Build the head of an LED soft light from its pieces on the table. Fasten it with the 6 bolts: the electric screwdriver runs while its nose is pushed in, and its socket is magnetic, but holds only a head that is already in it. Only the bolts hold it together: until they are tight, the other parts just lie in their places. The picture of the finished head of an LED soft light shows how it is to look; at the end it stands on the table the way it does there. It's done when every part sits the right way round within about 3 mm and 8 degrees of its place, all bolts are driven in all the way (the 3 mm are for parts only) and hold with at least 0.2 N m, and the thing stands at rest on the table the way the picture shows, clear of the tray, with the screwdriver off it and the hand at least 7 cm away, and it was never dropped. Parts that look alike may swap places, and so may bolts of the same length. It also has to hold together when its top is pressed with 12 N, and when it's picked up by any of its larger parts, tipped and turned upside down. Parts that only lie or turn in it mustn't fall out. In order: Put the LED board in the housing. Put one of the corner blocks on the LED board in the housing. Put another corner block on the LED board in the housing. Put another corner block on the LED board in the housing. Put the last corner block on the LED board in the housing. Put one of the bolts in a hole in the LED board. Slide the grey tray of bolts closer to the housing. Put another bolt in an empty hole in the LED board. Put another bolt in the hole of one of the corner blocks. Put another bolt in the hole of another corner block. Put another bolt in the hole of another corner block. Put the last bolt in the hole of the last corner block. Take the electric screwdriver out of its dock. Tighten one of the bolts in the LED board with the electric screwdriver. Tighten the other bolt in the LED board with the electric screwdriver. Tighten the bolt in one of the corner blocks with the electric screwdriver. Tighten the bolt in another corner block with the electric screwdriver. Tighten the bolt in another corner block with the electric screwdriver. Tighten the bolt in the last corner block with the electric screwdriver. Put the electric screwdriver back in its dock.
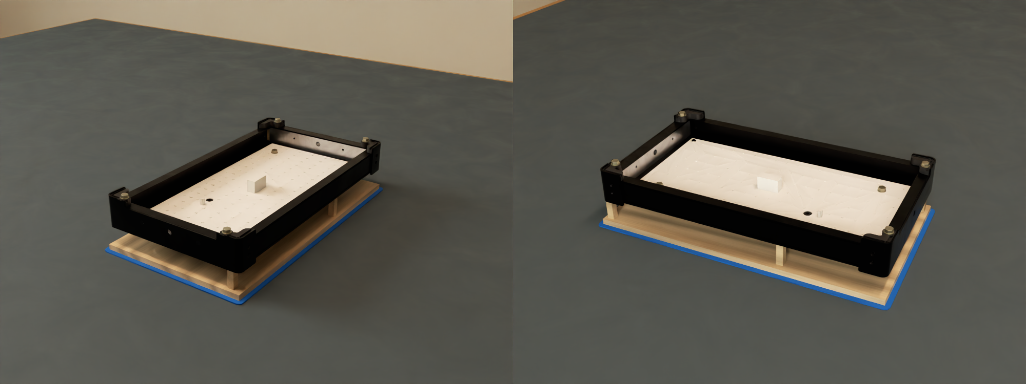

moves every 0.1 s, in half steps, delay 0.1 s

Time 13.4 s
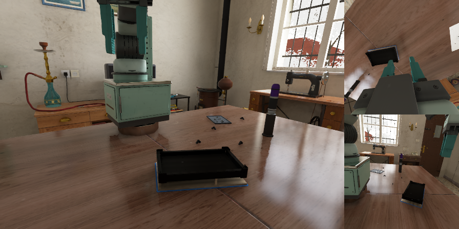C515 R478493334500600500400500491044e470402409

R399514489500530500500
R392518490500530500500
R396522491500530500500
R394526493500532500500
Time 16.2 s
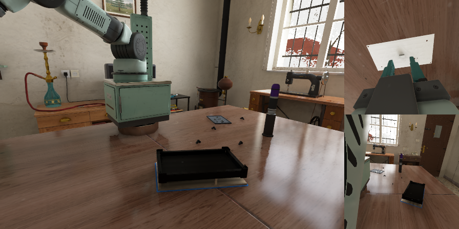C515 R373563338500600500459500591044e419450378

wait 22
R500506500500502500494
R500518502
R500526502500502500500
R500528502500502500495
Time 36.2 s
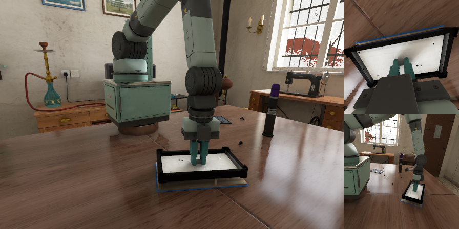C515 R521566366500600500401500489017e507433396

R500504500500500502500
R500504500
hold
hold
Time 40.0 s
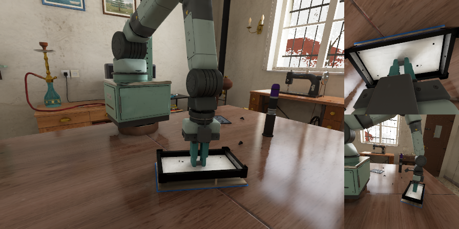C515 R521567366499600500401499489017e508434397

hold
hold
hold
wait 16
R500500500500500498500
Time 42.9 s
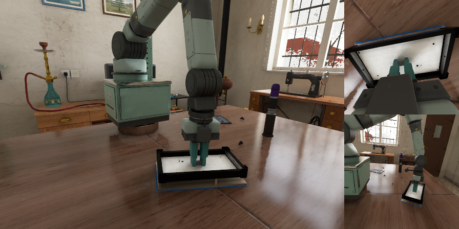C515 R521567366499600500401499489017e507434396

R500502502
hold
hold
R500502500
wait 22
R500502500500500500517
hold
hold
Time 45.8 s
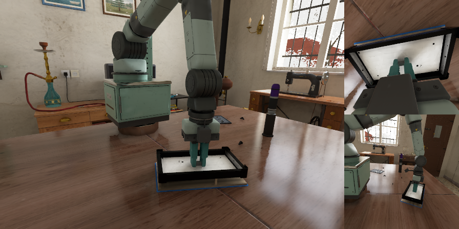C515 R521567366500600500401500489022e507434396

hold
R502500502
R502492502
R500482500500500500522
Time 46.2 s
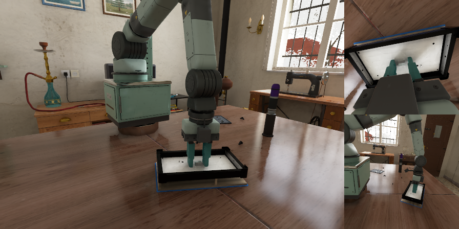C515 R521567366500600500401500489034e507434396

R500466498
R500460500
R500472500
hold
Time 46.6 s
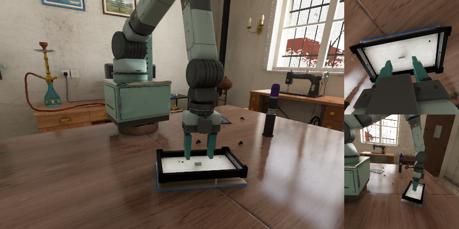C515 R521560366500600500401500489056e506429399

hold
hold
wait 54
R501492508500498500500
R503484521500494500500
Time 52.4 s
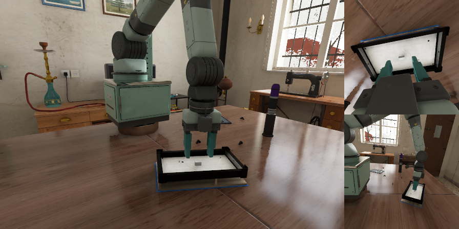C515 R521560366500600500401500489056e506428399

R507476546500488500500
R511476574500482500500
R513480589500478500500
R514488595502478500500
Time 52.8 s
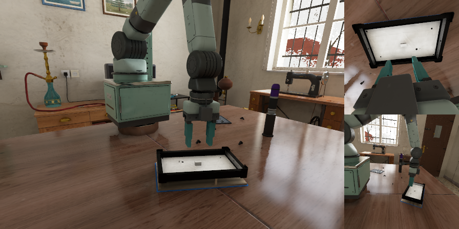C515 R523555378500600500402500478056e506423405

R514496595502478500500
R516502599500478500500
R516508595500478500500
R515514593500480500500
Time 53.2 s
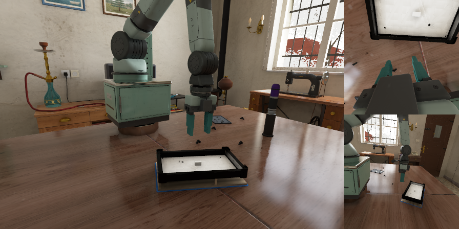C515 R526555398500600500407500463056e510418415

R513524591500478500500
R512534587502478498500
R510540568502482498500
R506538541500488500500
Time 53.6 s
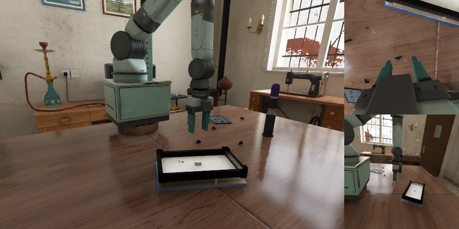C515 R528561417500600501414501449056e517420422

R503530519
R501524508
R500514500
R500504498
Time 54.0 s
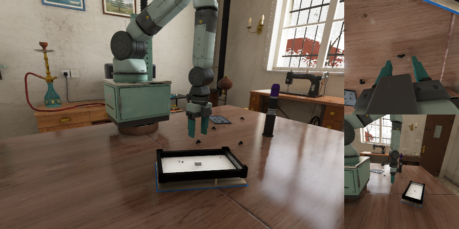C515 R529567421500600500416500446056e522426423

hold
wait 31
R500500500500500500460
R497502506500498500460
R494506511500496500460
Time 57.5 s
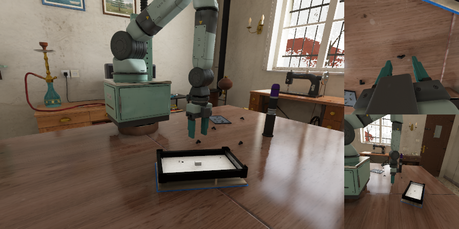C515 R529567421500600500416500446055e522427422

R491508517500494500460
R490506515500496500473
R492510511500496500500
R497514504
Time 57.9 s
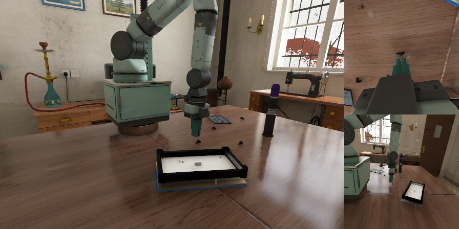C515 R527568424500600500418500443002e523428423

R500516500
R500516498
R503512496
R505504493
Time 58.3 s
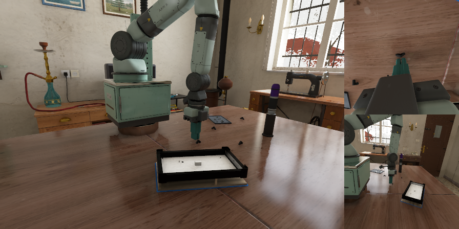C515 R527572424500600500418500443002e525431422

R505500491
R505500491
R507500491
R507500491500500500540
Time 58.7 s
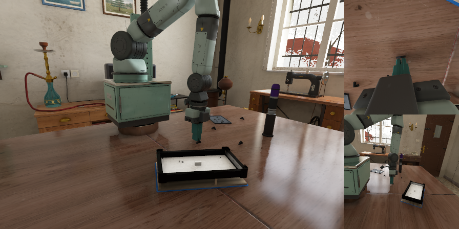C515 R528572422500600500418500443002e525431421

R505498493500500500540
R501496496500502500540
R500496500500502500529
R500498500500500500500
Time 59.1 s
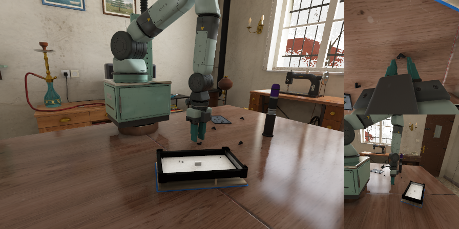C515 R529571421500600500418500443037e525431421

R500500500
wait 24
R500500500500500500492
R500504500500506500500
R500508502500514500500
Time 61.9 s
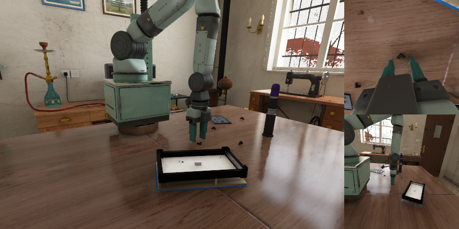C515 R529571421500600500418500443044e525431421

R500510502500514500500
R500510500
R500510500
R500508500
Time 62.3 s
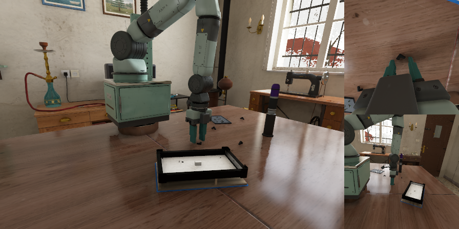C515 R529573421500600500414500450036e526433420

hold
R500502500
R500502500
R500504500
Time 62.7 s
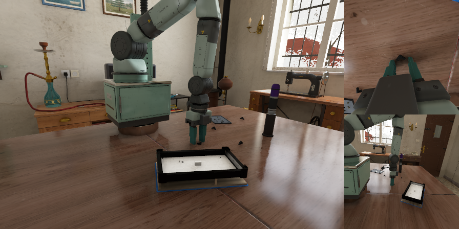C515 R529574421500600500414500449036e526434419

hold
R500500500
hold
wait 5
R500500500500500500497
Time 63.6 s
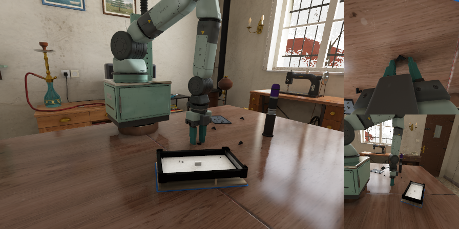C515 R529574421500600500414500449036e526434419

hold
R500500500500500500497
hold
R500500500500500500497
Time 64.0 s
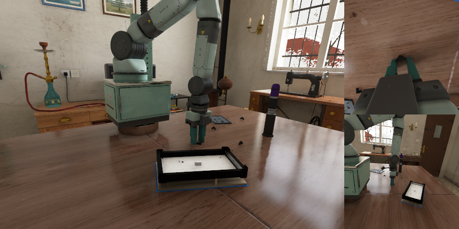C515 R529574421500600500414500449030e526434419

hold
R500500500500500500497
hold
R500500500500500500497
hold
R500500500500500500497
hold
R500500500500500500497
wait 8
R500494500
R500482500
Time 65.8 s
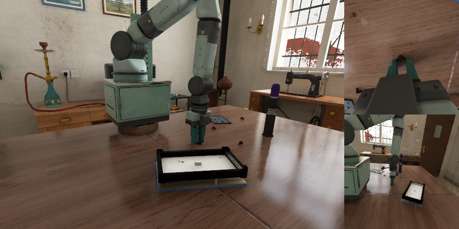C515 R529574421500600500414500449025e526434419

R504466488500498500500
R509450467500494500500
R515448442500490500500
R520452418500484500500
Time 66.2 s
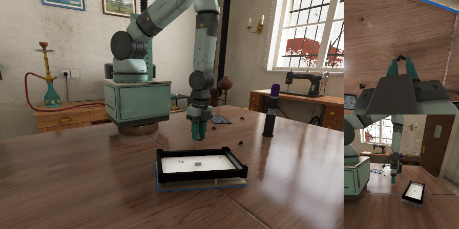C515 R530568418500600500415500448025e523428421

R524464403500482500500
R526472395500482500500
R526480395500484500500
R526484395500484500500
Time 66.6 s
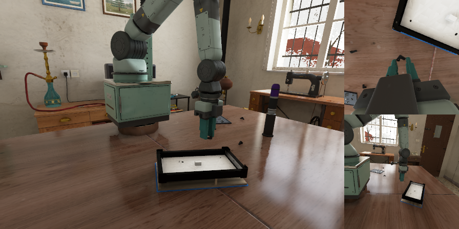C515 R535560399500600500422501438025e515423415

R528490393500484500500
R528494393498484500500
R528498393498482500500
R525502401500482500500
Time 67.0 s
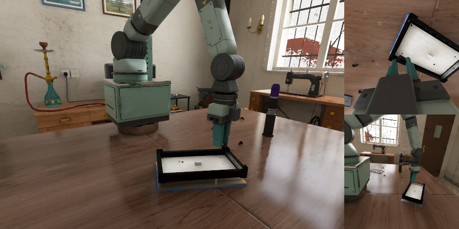C515 R541557376500600500430500429025e511428405

R520506416500486500500
R514510443498492500500
R510512471498496500500
R506514489500498500497
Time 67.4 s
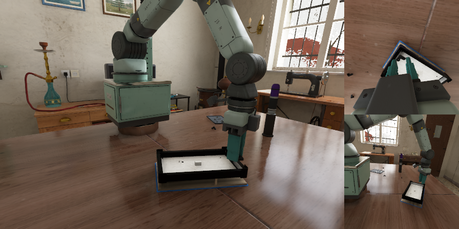C515 R545558359500600500437500422025e510436397

R502512498
hold
hold
hold
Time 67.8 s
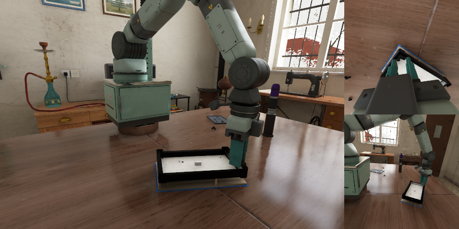C515 R546560358500600500438500422025e511439396

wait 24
R500502500498500500500
R500506500
R500508500
R500510500
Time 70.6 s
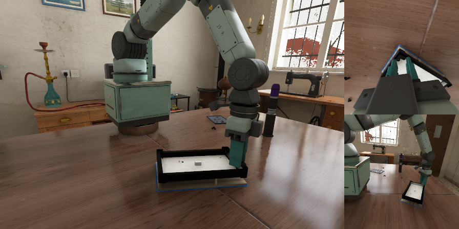C515 R546561358500600500438500422025e511439396

R500510500
R500508500
R500506500
hold
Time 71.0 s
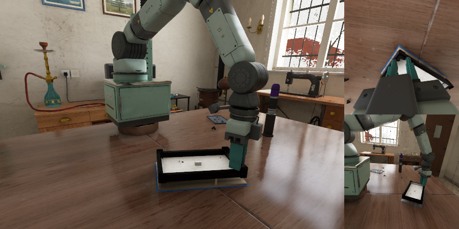C515 R546563358500600500438499422025e512440395

R500502500
R500502500
R500504500
hold
R500500500
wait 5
R500500500500500500514
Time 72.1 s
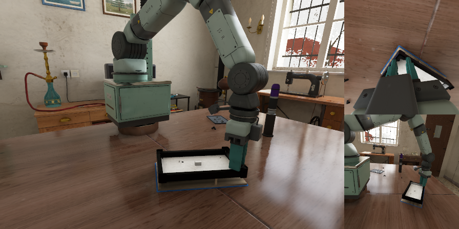C515 R546563358500600500438500422025e512441395

R500500500500500500507
hold
hold
hold
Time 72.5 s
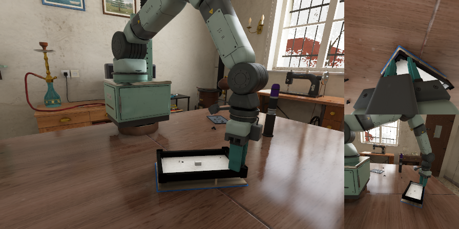C515 R546563358500600500438500422032e512441395

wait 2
R498500502500496500500
R495498505500492500500
R493498505500490500500
R493498505500490500500
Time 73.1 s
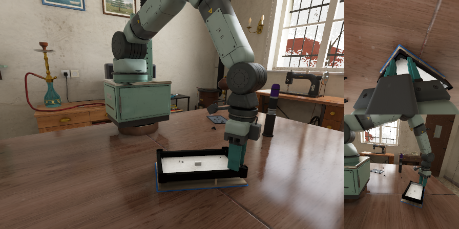C515 R545563358500600500441500419032e511440395

R493500505502490500500
R495498505502492500500
hold
hold
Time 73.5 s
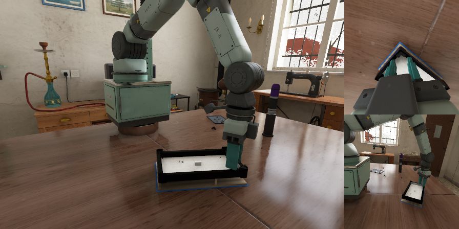C515 R544563359500600500446500416032e510439395

R498500500500500500477
hold
R500500500
hold
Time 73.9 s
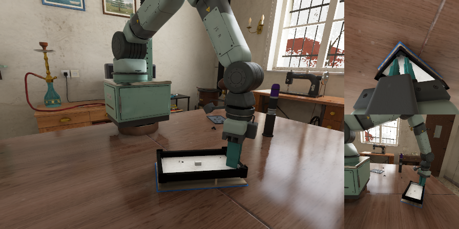C515 R544563359500600500446500416010e510439395

hold
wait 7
R505500497
R507500495
R507500495
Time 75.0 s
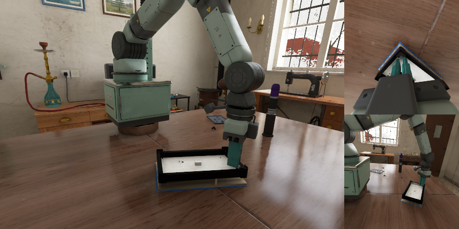C515 R545563359500600500446500416009e510439395

R505500495
R505500495
R505500495
hold
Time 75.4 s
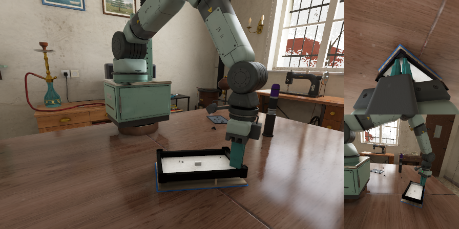C515 R546563358500600501446500416009e510440394

R500500500
hold
hold
hold
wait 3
